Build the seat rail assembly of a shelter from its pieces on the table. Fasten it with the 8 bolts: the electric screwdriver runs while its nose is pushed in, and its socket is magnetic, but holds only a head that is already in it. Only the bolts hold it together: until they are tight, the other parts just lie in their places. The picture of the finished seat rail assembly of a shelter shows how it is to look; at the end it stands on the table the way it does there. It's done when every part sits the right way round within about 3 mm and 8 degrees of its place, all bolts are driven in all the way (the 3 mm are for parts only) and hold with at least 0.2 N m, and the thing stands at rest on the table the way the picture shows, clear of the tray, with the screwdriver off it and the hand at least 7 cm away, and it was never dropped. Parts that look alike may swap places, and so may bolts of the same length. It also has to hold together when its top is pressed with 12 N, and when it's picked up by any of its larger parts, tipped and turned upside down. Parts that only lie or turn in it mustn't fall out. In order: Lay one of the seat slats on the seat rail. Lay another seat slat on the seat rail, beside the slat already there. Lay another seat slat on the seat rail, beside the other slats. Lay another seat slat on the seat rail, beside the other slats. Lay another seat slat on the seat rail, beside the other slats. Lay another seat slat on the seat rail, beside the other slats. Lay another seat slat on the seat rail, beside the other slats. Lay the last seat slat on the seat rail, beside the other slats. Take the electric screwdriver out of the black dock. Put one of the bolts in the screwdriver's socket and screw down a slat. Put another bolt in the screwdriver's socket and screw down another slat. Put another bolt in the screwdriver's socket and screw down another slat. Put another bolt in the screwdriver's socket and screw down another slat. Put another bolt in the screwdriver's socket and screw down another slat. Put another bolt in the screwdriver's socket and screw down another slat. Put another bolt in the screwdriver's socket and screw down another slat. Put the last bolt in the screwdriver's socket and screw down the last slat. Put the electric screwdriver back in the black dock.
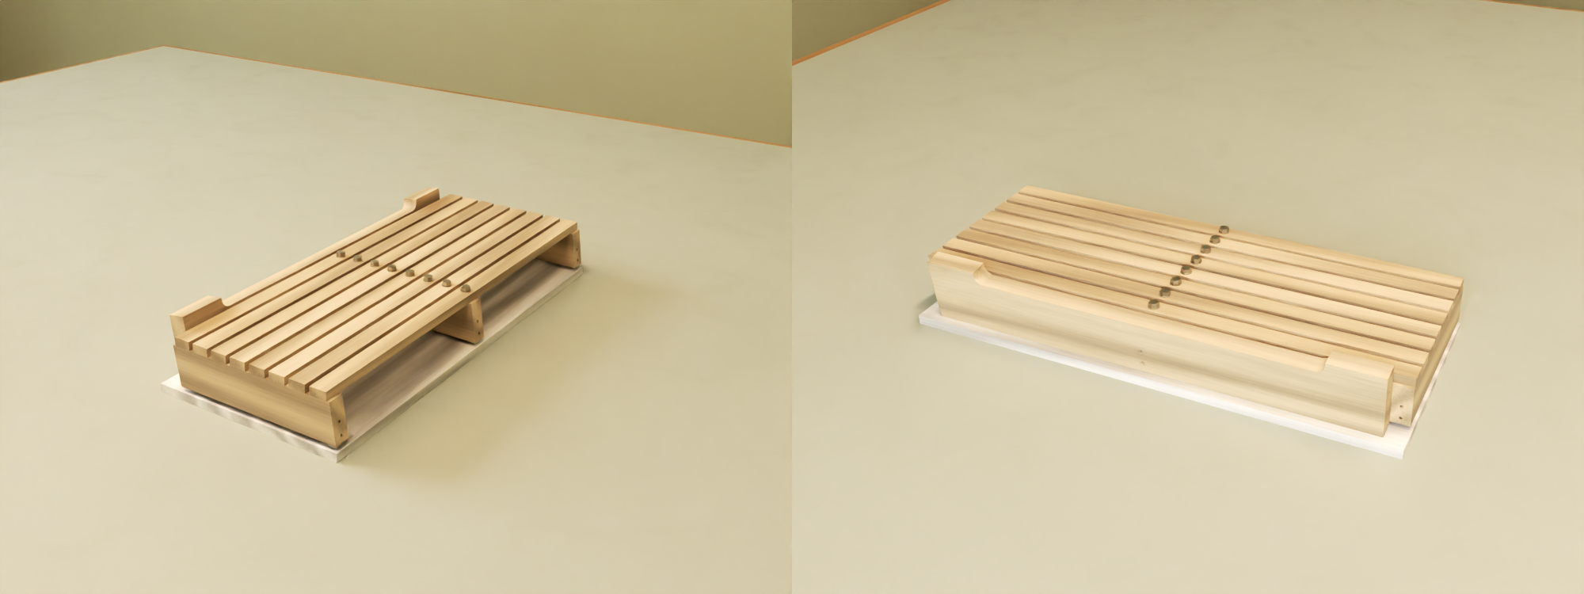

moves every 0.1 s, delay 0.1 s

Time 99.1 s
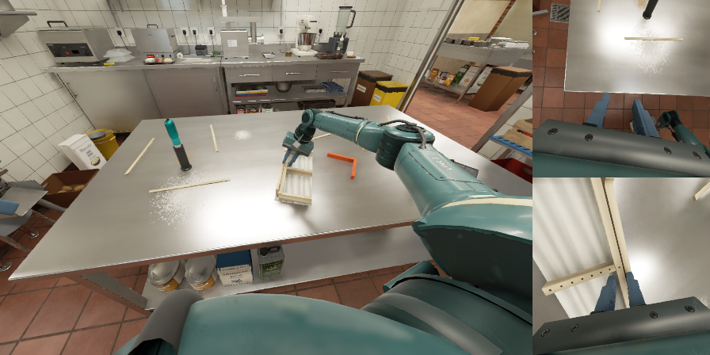C542 R522616399466594506408466519019e572552329 L389560295502591542600499498040e367536205 E476542

R503483495500500498540
R502477490500500495540
R502471484500501492538
R500466479500501490500
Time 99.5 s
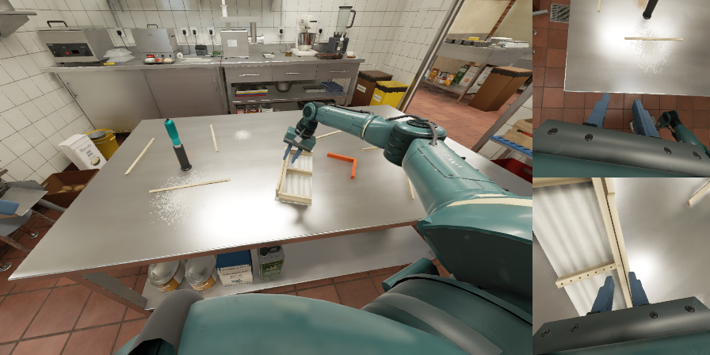C542 R523609397470595506407469519031e576548328 L389560295502591542600499498040e367536205 E476542

R499465475500500488500e510476497
R498465473500500487500
R498466473500500487500
R497471476499500489500
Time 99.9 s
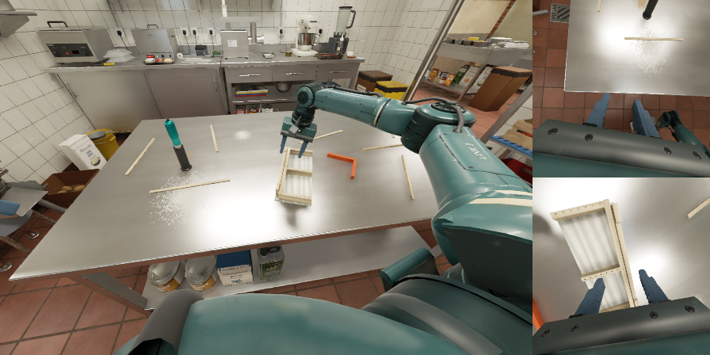C542 R523595387486599507403485520059e580540327 L389560295502591542600499498040e367536205 E476542

R497476481499500491500
R498484487499500493500
R498491493
R499496497
